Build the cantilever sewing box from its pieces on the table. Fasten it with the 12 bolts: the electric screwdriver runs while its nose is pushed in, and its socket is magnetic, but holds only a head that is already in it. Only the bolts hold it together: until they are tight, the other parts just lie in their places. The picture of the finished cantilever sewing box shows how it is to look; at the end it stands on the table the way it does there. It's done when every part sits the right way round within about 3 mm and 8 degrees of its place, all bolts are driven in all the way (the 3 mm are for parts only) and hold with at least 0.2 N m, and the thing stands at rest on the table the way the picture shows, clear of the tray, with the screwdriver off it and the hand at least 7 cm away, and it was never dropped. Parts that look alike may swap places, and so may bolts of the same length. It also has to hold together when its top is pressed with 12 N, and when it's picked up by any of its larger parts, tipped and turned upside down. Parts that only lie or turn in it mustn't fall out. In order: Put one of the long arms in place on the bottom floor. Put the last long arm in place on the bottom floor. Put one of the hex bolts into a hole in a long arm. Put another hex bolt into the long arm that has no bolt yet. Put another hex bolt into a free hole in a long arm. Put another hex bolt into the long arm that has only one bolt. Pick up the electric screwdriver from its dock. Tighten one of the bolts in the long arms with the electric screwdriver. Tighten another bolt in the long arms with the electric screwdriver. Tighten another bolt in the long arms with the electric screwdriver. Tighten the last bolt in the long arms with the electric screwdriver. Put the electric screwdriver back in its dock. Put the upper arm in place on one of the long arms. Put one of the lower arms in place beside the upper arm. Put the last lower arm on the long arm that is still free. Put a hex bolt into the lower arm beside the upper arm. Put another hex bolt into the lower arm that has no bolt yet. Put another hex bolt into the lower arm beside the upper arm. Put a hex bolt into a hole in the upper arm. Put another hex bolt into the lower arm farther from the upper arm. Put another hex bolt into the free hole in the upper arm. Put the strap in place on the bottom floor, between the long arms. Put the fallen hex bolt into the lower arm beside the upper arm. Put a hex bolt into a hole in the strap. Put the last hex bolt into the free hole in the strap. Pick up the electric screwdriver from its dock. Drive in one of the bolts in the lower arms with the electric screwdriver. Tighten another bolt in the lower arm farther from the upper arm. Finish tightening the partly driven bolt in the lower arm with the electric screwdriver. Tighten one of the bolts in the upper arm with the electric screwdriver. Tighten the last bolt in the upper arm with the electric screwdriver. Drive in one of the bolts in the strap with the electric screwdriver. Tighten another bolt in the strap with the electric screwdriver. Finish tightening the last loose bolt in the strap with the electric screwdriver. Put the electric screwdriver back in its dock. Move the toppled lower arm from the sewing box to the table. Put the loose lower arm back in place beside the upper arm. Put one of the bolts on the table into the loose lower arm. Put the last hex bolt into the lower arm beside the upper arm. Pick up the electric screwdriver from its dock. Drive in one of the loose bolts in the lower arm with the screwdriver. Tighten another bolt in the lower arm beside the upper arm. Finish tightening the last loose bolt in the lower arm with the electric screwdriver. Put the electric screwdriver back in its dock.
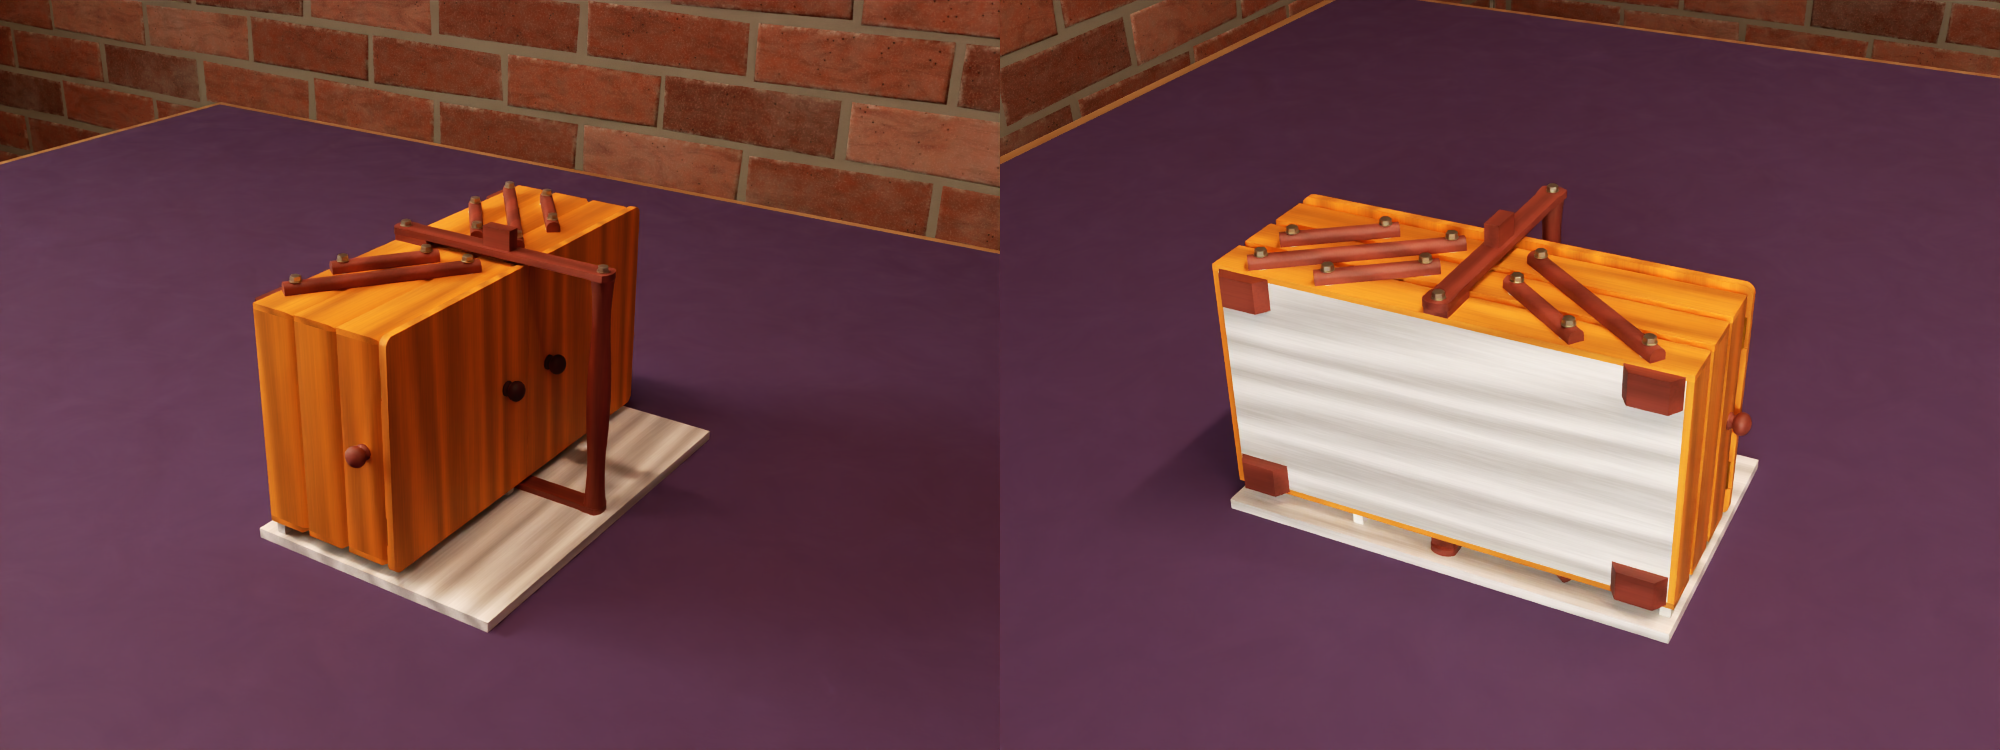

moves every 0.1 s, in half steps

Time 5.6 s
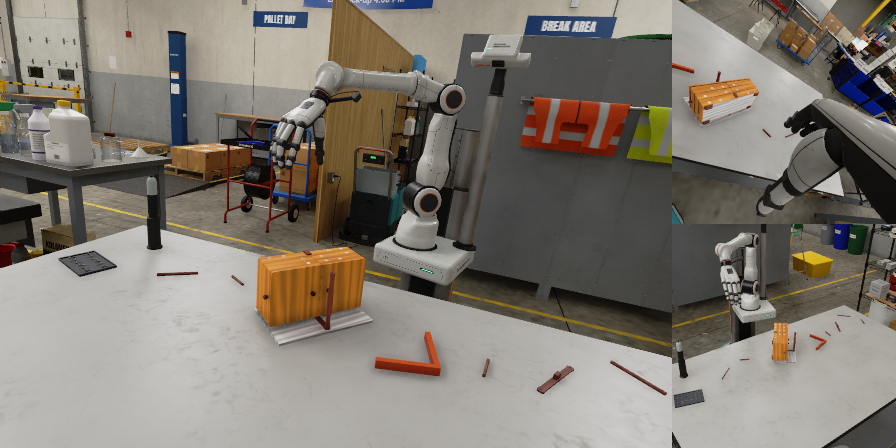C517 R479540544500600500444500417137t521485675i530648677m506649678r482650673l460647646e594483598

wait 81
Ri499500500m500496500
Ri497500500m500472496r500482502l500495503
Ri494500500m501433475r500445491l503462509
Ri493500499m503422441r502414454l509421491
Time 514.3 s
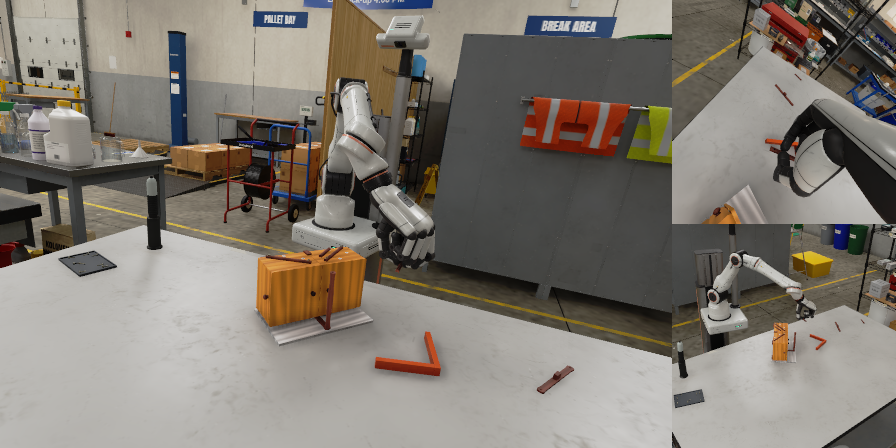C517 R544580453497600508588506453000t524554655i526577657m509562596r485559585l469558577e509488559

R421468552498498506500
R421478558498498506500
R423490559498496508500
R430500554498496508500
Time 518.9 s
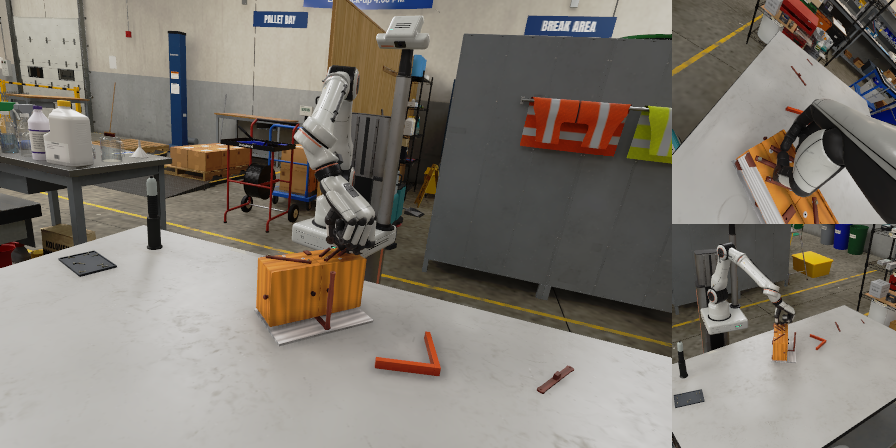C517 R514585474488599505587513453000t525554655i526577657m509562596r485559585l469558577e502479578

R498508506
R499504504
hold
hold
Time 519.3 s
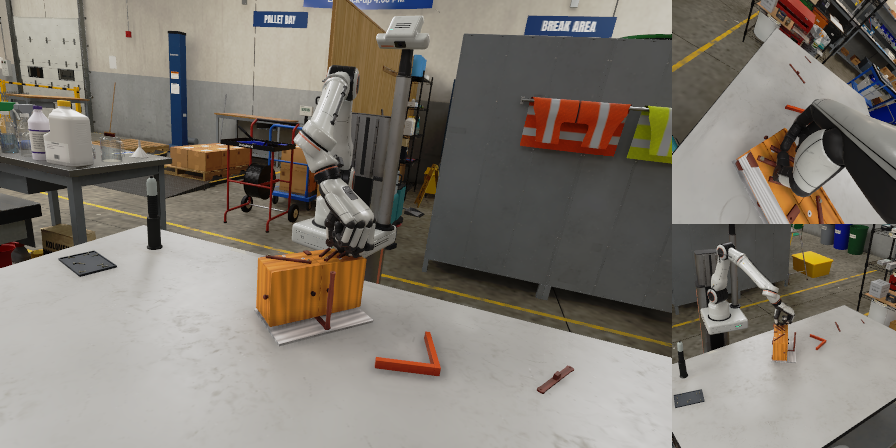C517 R514586475489599505586512451000t525554655i526577657m509562596r485559585l469558577e502479578

Ri500497499
hold
hold
hold
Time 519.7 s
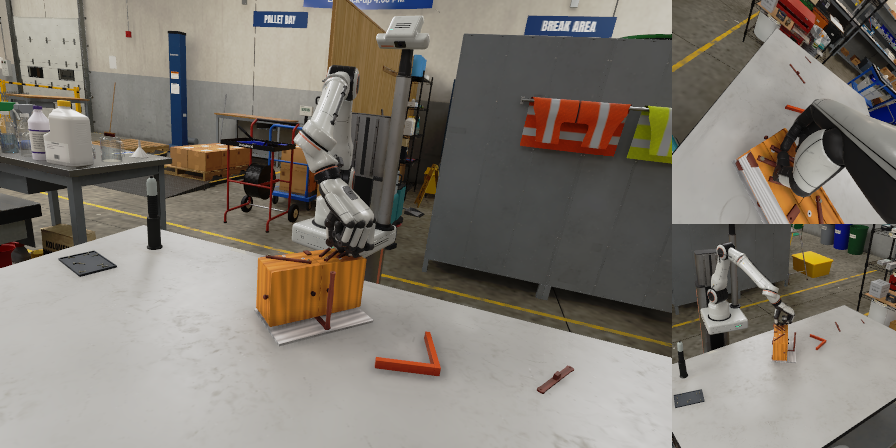C517 R514586475489599505586512451000t525554655i526577657m509562596r485559585l469558577e502479578

R499500502
R499502502
Ri501497498
hold
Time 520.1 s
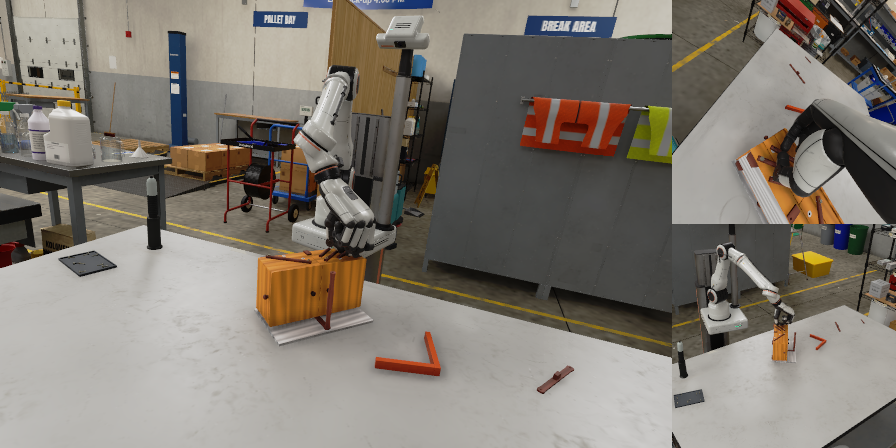C517 R514586475489599505586512451000t525554655i526577657m509562596r485559585l469558577e502479578

hold
hold
hold
hold
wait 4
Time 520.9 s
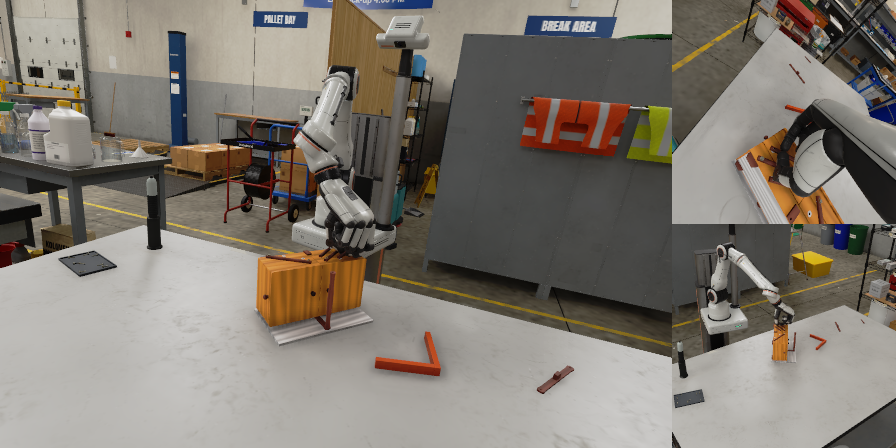C517 R514586475489599505586512451000t525554655i527577657m509562596r485559585l469558577e502479578

R499498504
R499496504
hold
R499494502
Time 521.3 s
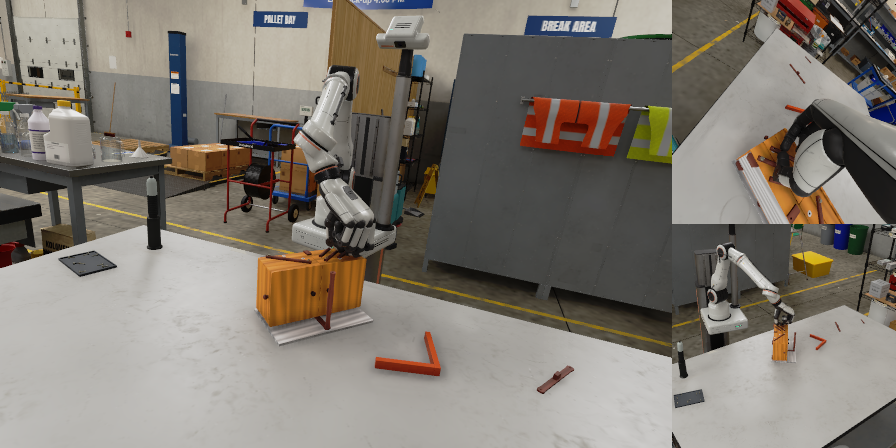C517 R514586475489599505586513451000t525554655i527577657m509562596r485559585l469558577e502479578

R499494502500496500500
R498496501500490500500
R498500501500492500500
R499502502
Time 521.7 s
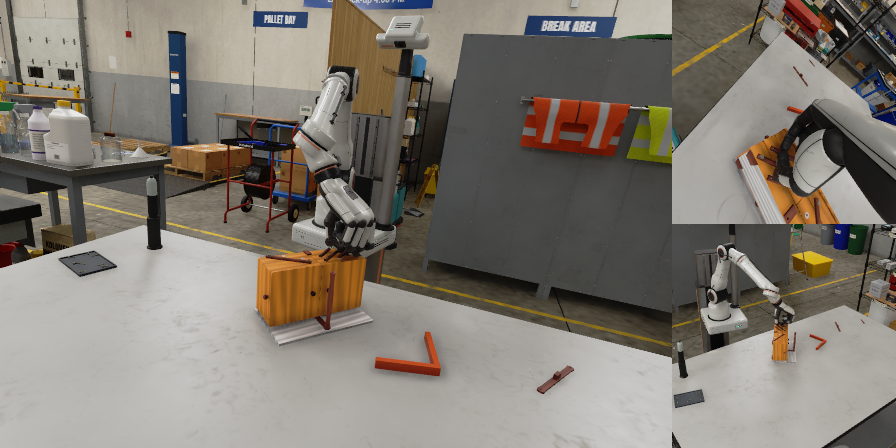C517 R514586475488599505588513455000t525554655i527577657m509562596r485559585l469558577e502479577

R499502502
hold
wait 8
Rt500502499i500498499
Rt500499500i500499500
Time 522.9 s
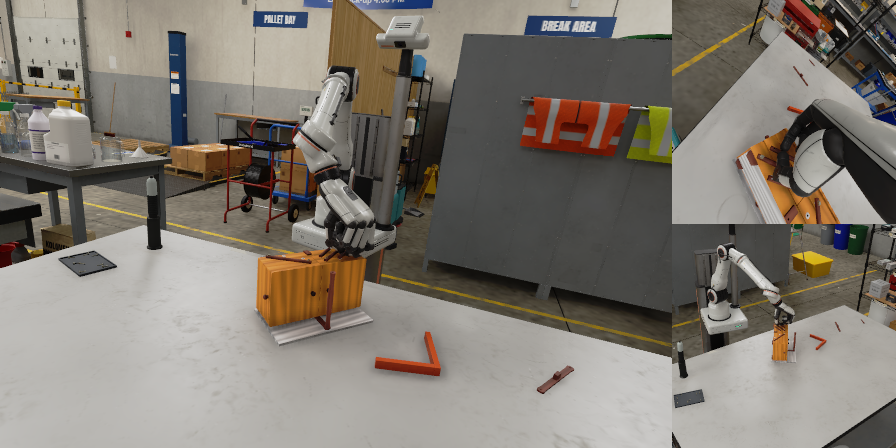C517 R514586475488599505588513455000t525554655i527577657m509562596r485559585l469558577e502480577

R499496504i500501500
R499492504t500498500i500502500
R498484501t500499500m500500501
R497476497t500495500i499507500m500500503r500500503l500499503
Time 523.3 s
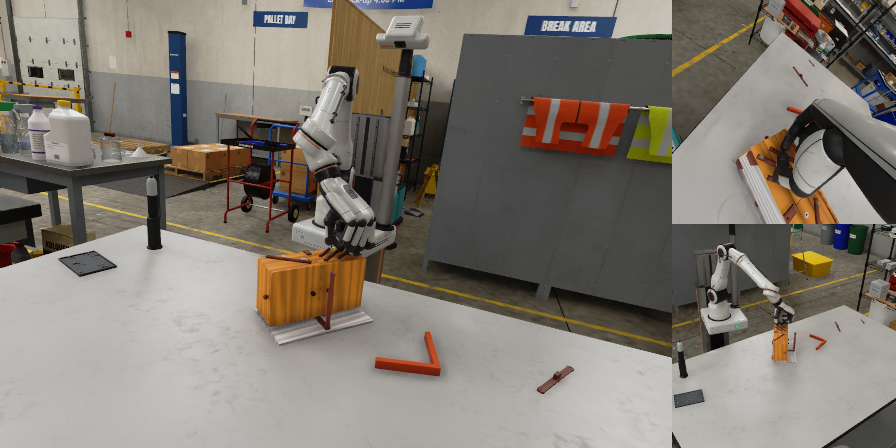C517 R514585475488599505588513455000t524552655i527578657m509562596r485559585l469558577e502479577

R494474490t500496500m499501505l501498505
R490478483m499501505l501498505
R487484478t500500499m500500503r500500503l501499504
R487490478m500500503r500500503
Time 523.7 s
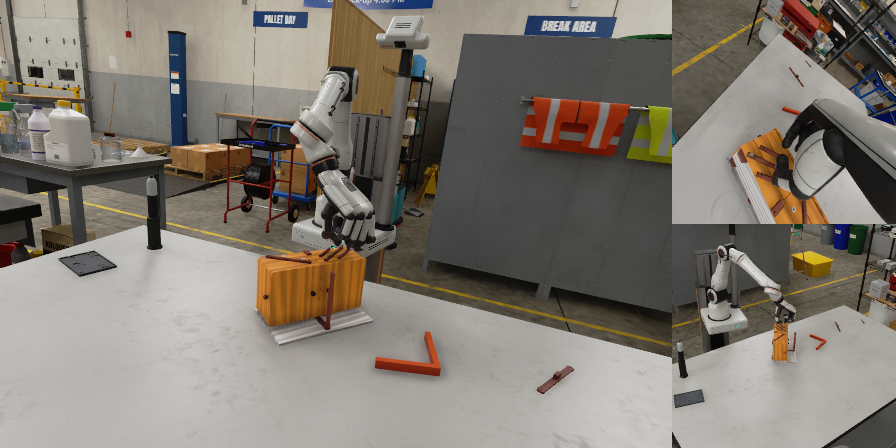C517 R512580471488599505588513455004t524549655i526585657m509563601r485559589l470555582e502480575

R489494485m500500503r500500503l500500502
R495498495r500499502
Rm500499502r500499502
Rm500499502
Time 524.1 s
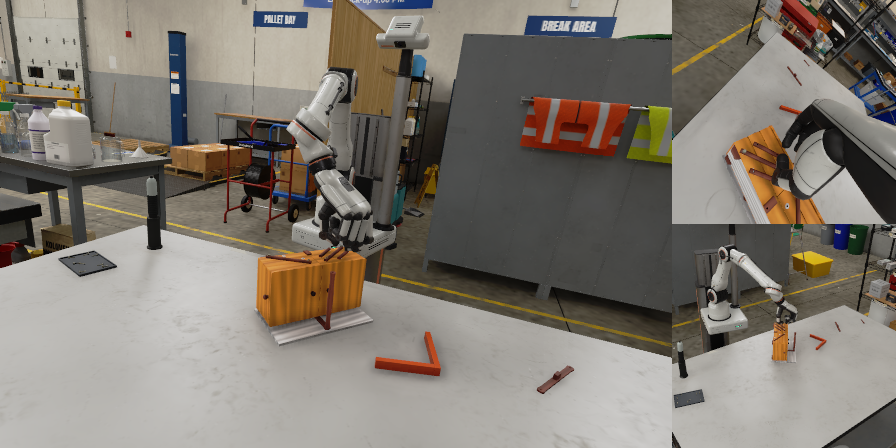C517 R511580469488599505588513455003t524549654i526585657m509562605r485558593l470555584e501481573

Rr500499502
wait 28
R499496502t500499500i499501500
R499484502
R499470502
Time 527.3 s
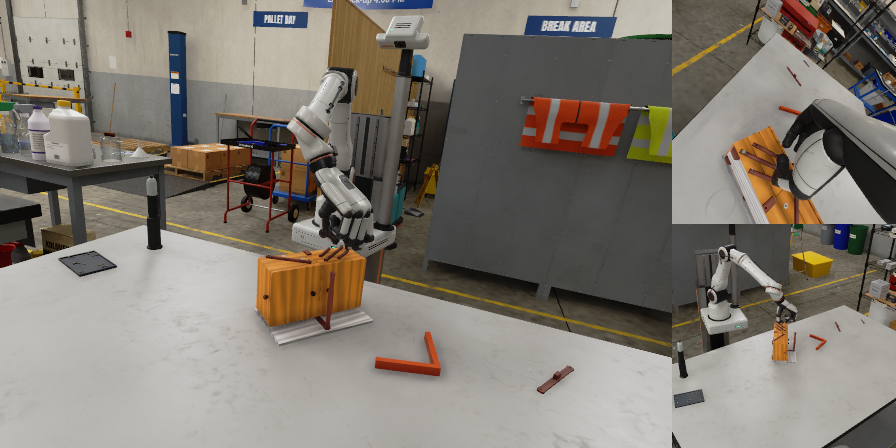C517 R511578468488599505588513455004t524548654i525586657m509562605r486557594l470555584e501481574

R499464504
R499466504
R497478503
hold
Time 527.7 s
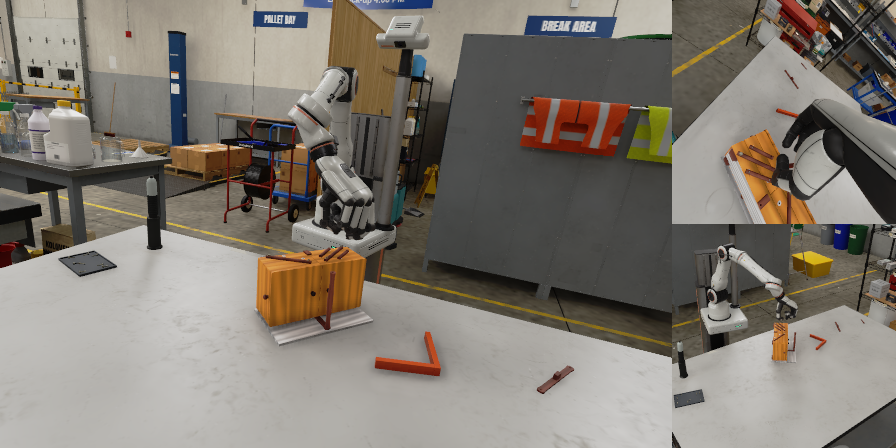C517 R510572469488599504588513455004t524548654i525586657m509562605r486557594l470555584e501480575

hold
R499498502
hold
hold
B499503500
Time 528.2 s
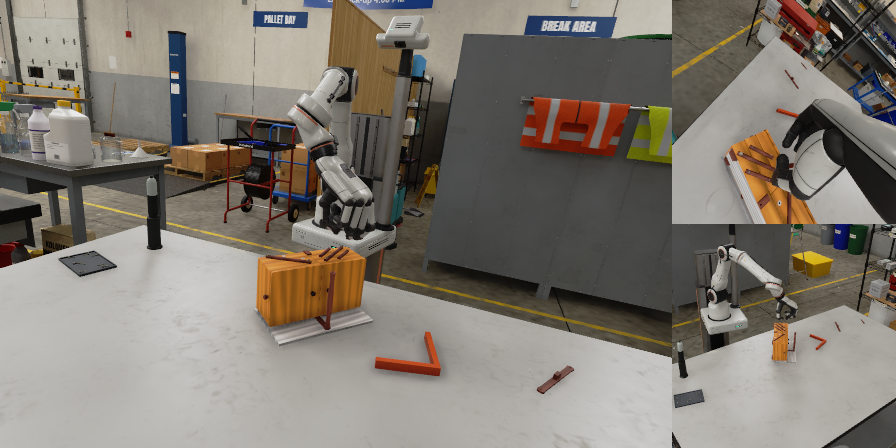C517 R511572469488599505588513455004t524548654i525586657m509562605r486557594l470555584e501480575

B497511500
B495522500
B492532500
B490540501
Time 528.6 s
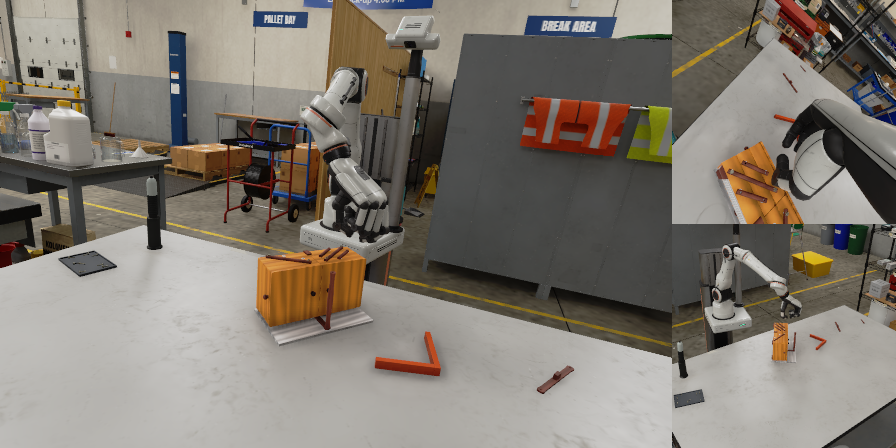C517 R518572466489599505588512455004t524548654i525586657m509562605r486557594l470555584e510480572

B488547501
B486554501
B485559500
B484563500
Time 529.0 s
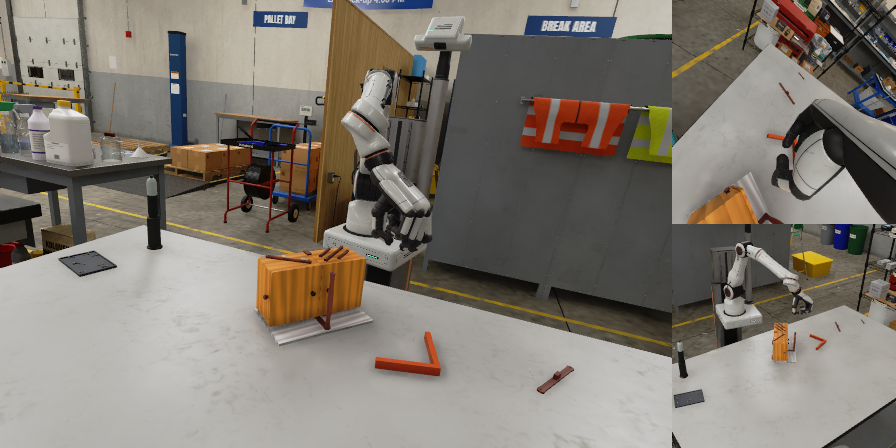C517 R541572458488599505589512455004t524548654i525586657m509562605r486557594l470555584e532480564

B483564501
B483565501
B484563501
B485560501
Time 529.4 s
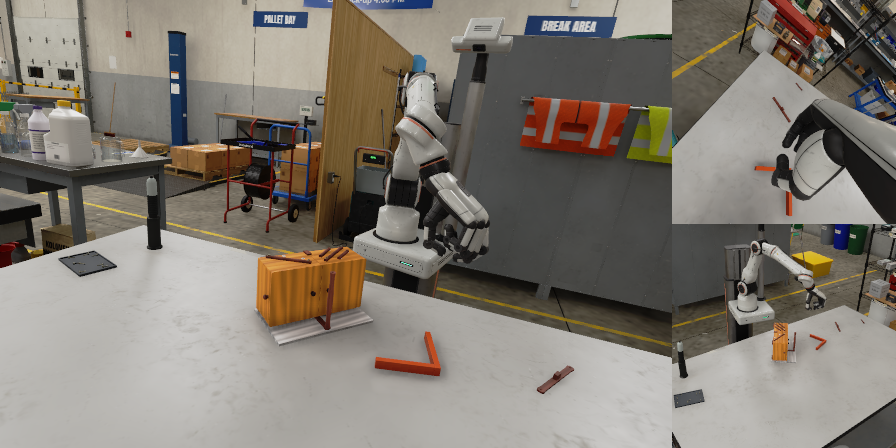C517 R573572447488599505589513456004t524548654i525586657m509562605r486557594l470555584e560480554

B486555500
B488548500
R497498503 B489542501
B491533501
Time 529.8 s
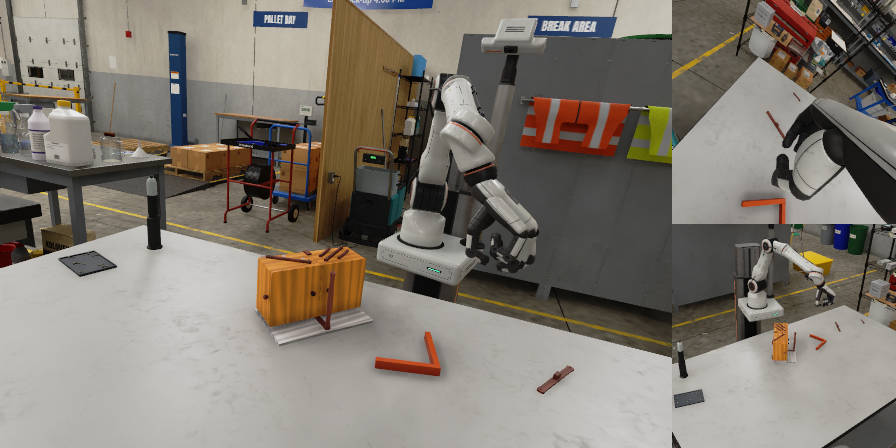C517 R593572440488599505589513456004t524548654i525586657m509562605r486557594l470555584e581480547

B494523500
B497513500
hold
hold
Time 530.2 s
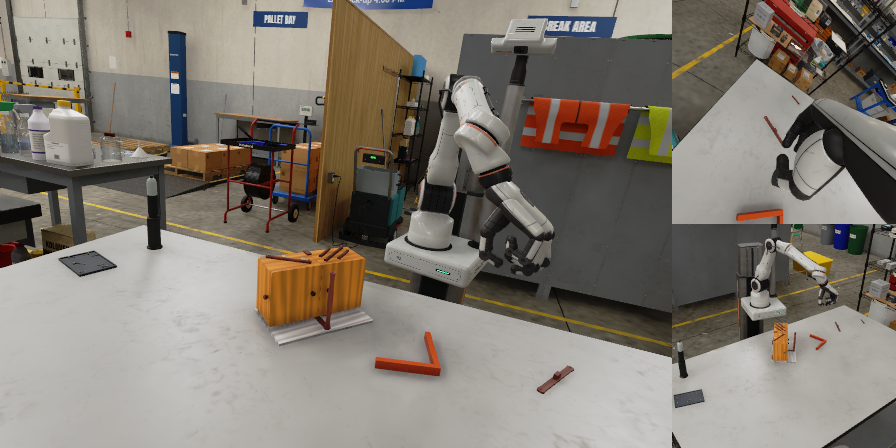C517 R598572438488599505589513456004t524548654i525586657m509562605r486557594l470555584e588480545

hold
hold
hold
hold
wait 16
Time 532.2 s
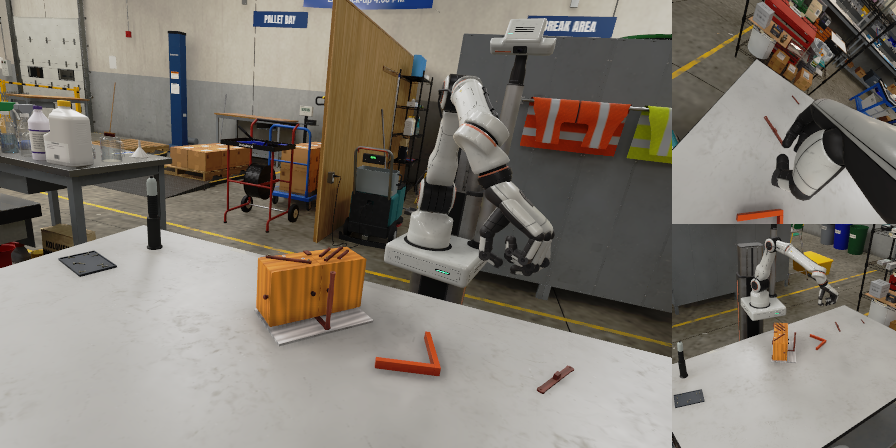C517 R598572438488599505589513456004t524548654i525586657m509562605r486557594l470555584e588480545

R505496497
R515494489
R528498480498502499500
R538506473499504498500
